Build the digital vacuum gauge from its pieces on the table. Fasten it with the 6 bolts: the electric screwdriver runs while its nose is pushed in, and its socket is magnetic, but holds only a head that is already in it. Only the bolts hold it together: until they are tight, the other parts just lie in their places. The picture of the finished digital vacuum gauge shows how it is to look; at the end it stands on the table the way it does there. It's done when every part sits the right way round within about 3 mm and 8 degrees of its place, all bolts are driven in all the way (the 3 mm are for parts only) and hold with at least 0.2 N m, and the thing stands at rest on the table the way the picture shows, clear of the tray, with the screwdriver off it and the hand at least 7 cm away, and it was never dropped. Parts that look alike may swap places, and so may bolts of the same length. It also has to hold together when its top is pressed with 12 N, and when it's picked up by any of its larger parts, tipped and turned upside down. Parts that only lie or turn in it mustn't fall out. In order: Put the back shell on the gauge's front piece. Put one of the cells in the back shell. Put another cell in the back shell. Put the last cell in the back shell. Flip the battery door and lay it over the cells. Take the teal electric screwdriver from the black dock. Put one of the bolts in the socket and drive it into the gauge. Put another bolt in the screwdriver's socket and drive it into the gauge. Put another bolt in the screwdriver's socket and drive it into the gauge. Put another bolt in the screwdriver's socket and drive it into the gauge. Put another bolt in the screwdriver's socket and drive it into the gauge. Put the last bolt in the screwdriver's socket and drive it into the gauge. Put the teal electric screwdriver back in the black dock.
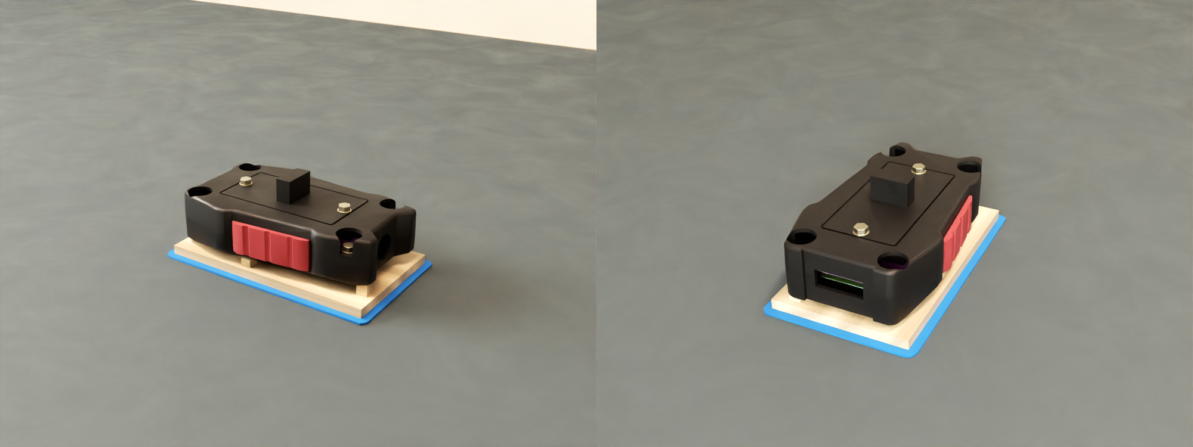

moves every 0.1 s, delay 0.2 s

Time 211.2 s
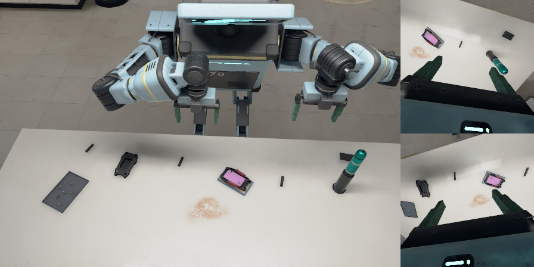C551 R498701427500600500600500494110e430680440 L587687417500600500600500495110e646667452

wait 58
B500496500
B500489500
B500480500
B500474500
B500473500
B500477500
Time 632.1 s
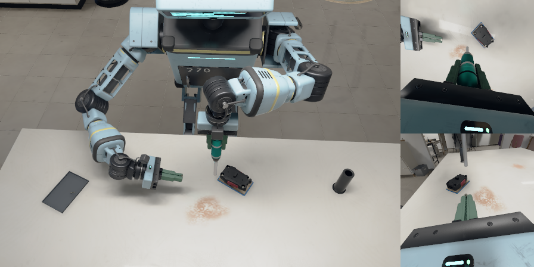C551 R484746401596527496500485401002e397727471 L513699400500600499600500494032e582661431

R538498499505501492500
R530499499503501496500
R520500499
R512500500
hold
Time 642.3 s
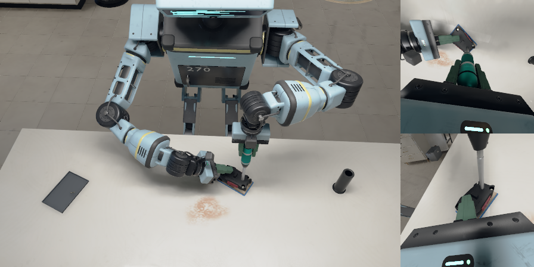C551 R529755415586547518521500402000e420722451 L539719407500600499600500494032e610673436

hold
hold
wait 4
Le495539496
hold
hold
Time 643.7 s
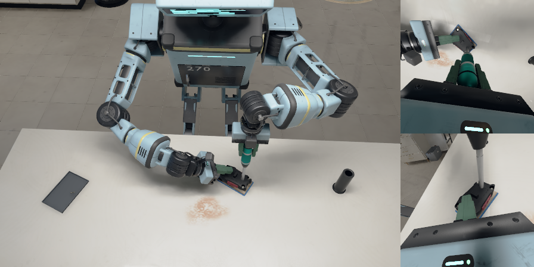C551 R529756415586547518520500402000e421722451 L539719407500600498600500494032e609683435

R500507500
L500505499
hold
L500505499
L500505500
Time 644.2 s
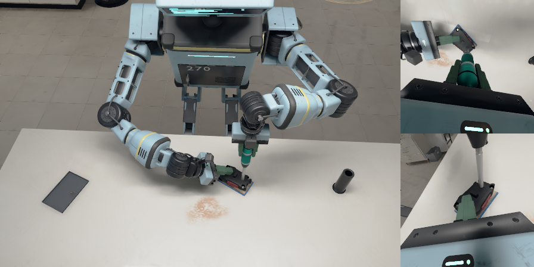C551 R529757415587546518520500402000e421723452 L539720407500600498600499494032e609683435

L500506500
hold
hold
L501506499
hold
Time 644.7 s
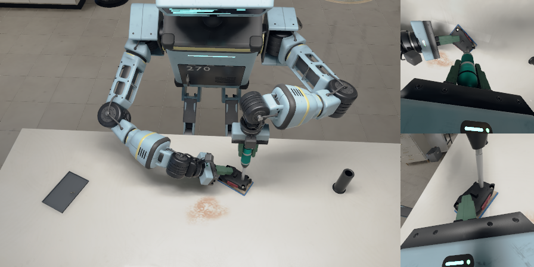C551 R529757415587546518520500402000e421723452 L539720407501600498600499494032e609683435

hold
hold
L500506499
hold
hold
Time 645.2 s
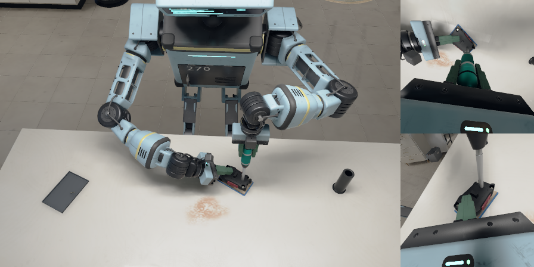C551 R529757415587545518520500402000e421723452 L539720407500600498600500494032e609683435

hold
R499506500
L500506499
hold
hold
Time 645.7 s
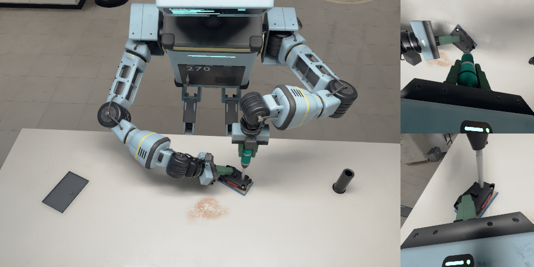C551 R529757415587546518520500402000e421723452 L539720407500600498600499494032e609683435

R500507500 L500506500
hold
L501506499
L501506499
hold
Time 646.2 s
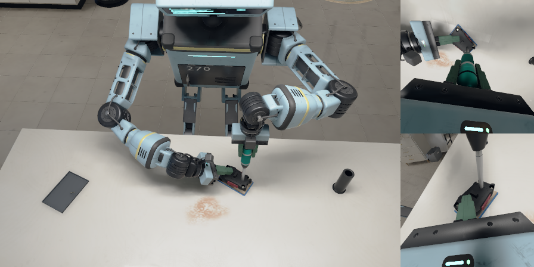C551 R529757415587545518520500402000e421723452 L539721407501600498600499494032e609683435

R499506501 L500507499
hold
R500507500 L500506500
R500507500
hold
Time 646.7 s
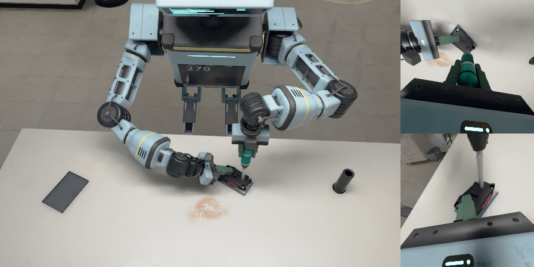C551 R529757415587546518520500402000e421723452 L539721407500600498600499494032e609684435

L500506499
hold
L500507499
hold
hold
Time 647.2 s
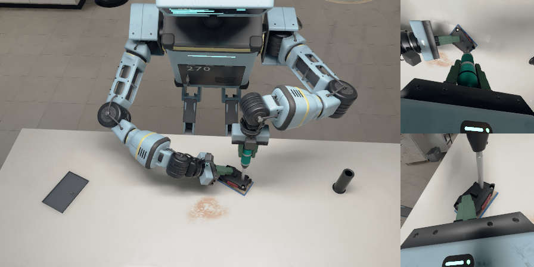C551 R529757415587545518520500402000e421723452 L539721407501600498600499494032e609684435

hold
hold
R499506500
hold
hold
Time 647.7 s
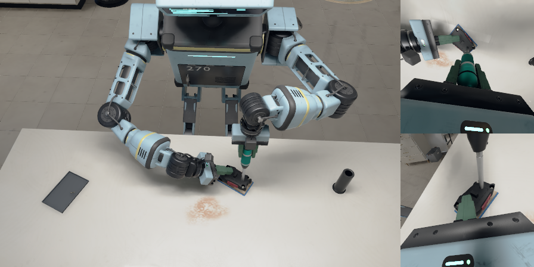C551 R529757415587545518520500402000e421723452 L539721407501600498600499495032e609684435

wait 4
L500504500
L500502500e502496501
L501499499
R500507500 L500498499e502490501
L500497499
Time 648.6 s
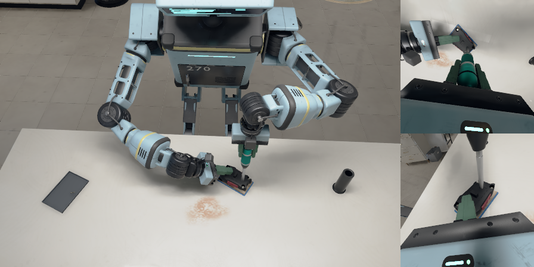C551 R529757415587546518520500402000e421723452 L539721407500600498600499494032e609683435

R499507501 L500495500
hold
hold
hold
L500499499
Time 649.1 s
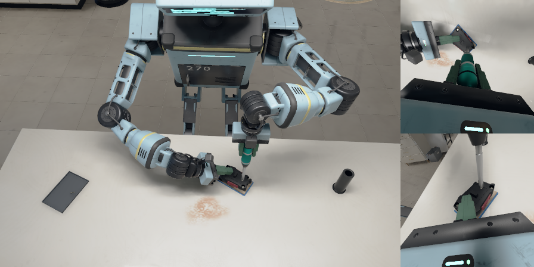C551 R529757415587545518520500402000e421723452 L539719407500600499600500494032e609680435

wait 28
R499506500 L500498500
R498503500 L500495500
R494499499 L498489499
R488493498 L495481499e495483498
R481486496502501501514 L490473498e491473498
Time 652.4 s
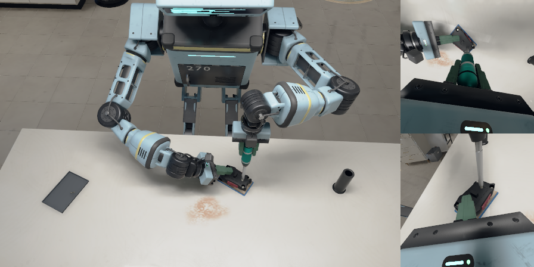C551 R529757415587546518521500402000e421723452 L539718407500600499600500494032e609679435

R473484495506504503507 L484467496
R465485493510507505513 L477467494e477472495
R457495494517511507500 L469477492
R452497493522515509500 L463483490
R449502494526518511500 L461492490500500501500
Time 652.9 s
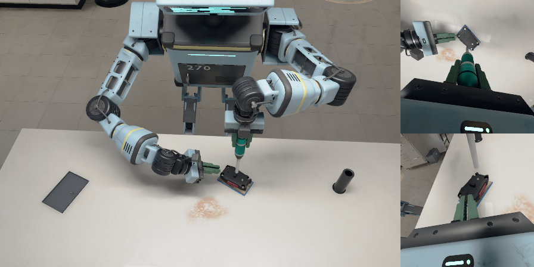C551 R515751412585549517512512402012e412717454 L531703405500600499600500494032e602668433

R448502493528520511500 L465495491
R448504493528520511500 L475498493
R448503493527521511500 L485498496e485495499
R449502494527522511500e476482511
R450500493526523511500 L499499500e499498501
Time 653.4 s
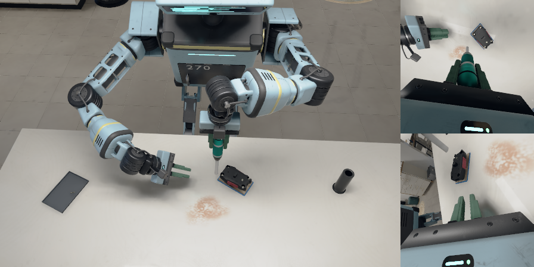C551 R490752409581556514478553418013e397708460 L514700401500600499600500494032e584664430

R451504496527523511500e481488511
R450498492525524510500 Le500494501
R449509498526524510500e484492511
R450499493523525510500 Le500494501
R449507498525525510500e488493510
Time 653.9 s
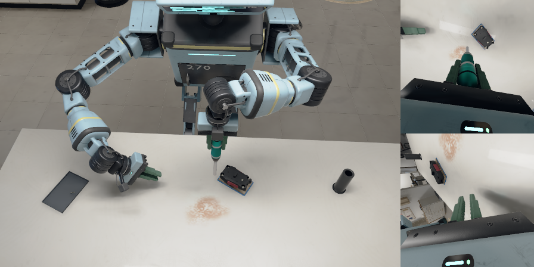C551 R460752406574566510437574476013e387699467 L513700400500600499600500494032e582664430

R449498492523526509500 Le500494501
R448506497524527509500e492495508
R448497491521528509500
R449506495522527509500
R451500492521528508500
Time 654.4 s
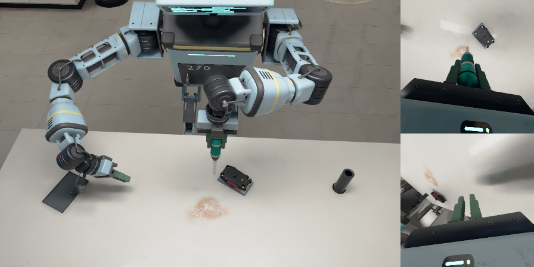C551 R435752403568573506429562534013e381692472 L513699400499600498600501494032e582663430

R451503495521529508500
R450502496520529508500
R450502496519530507500
R451502496518529507500
R456502496516526506500
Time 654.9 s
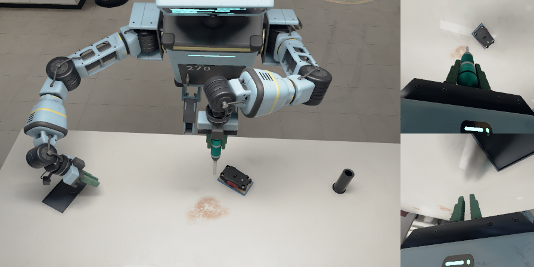C551 R405754401558581503460526588013e379690473 L513700400499600499600500494032e582664430

R465502496513522505500
R477502497509515504500
R486501498505509503500
R494500498
hold
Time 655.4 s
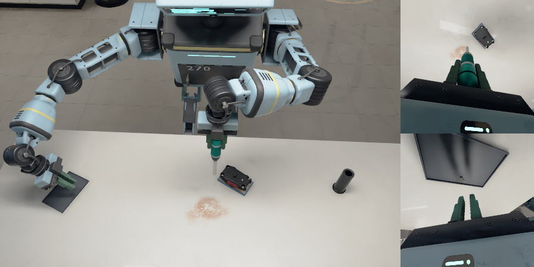C551 R386755399552586501498501600013e382689469 L513700400500600499600500494032e582664430

hold
hold
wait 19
R499502500
R497506500
R495510500
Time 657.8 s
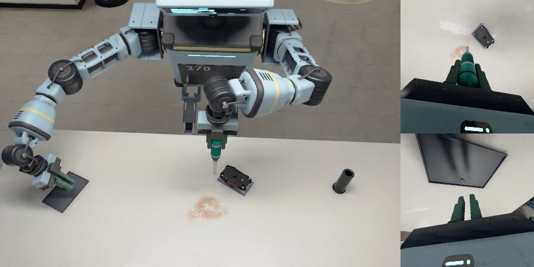C551 R385755398551586500499500600013e383689469 L513700400500600499600500494032e582664430

R495514500
R497516500
R499515499
R502513499
R504511500
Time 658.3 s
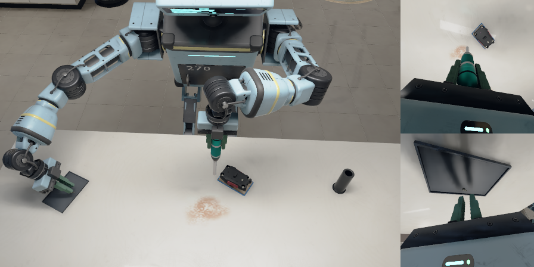C551 R383761399551586501499500600013e385693466 L513700400500600499600500494032e582664430

R504508500
R503505500
R502503500
R501502500
hold
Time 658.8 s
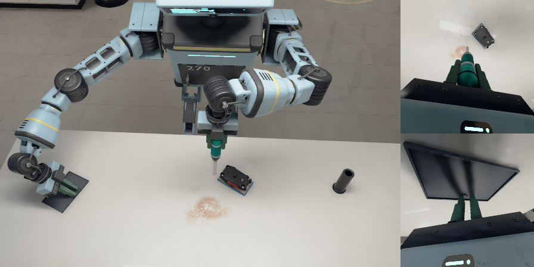C551 R385766398551586501499500600013e387696465 L513700400500600499600500494032e582664430

R501501500500500500494
hold
hold
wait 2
R499501501500500504500
R497501501500500509500e489487508
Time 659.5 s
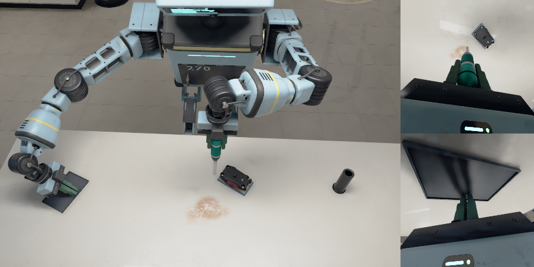C551 R385766398551586500499500600004e387696465 L513700400499600499600500494032e582664430

R496501502500500512500 Le500496501
R495501502500500514500
R495501501499500514500
R497502500499500515500
R496502501500500515500
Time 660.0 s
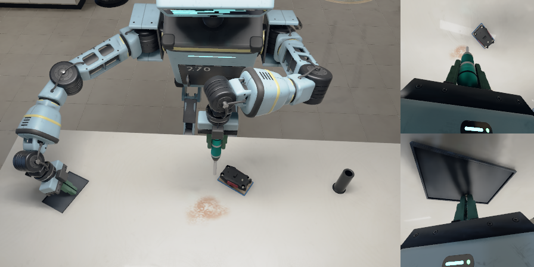C551 R384766399536593500499500600004e383690469 L513699400499600499600501494032e582663430

R496502501500500515500
R497502501500500516500
R499502500499500515500
R500502500500500509500
R500503500
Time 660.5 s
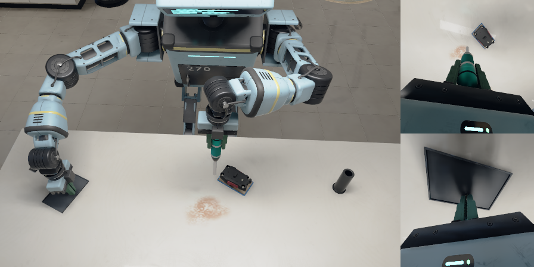C551 R383767399511599500499500600004e381684470 L513700400499600499600500494032e582663430

hold
R500503500500500500500
hold
R500503500500500500495
hold
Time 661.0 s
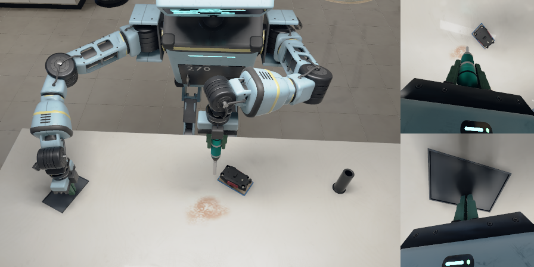C551 R382767399500600500499500600004e381683470 L513700401499600499600500494032e582663430

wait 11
R500502500
R501499500
R502494500500498499500
R506485500500494496500
R512477500499488493500
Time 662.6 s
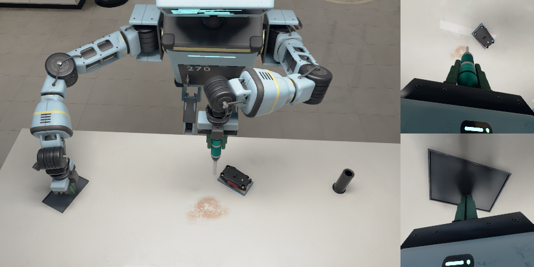C551 R382767399499600500499500600002e381683470 L513700400499600499600500494032e582663430

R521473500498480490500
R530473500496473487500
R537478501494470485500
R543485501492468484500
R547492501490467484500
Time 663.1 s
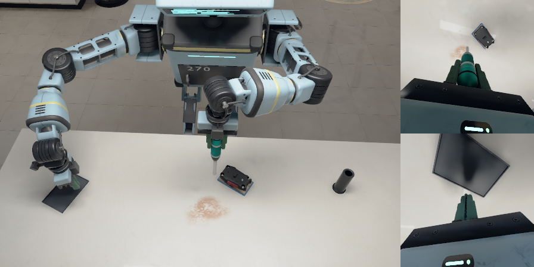C551 R391756399514599498471506596002e379680474 L513700400499600499600500494032e582663430

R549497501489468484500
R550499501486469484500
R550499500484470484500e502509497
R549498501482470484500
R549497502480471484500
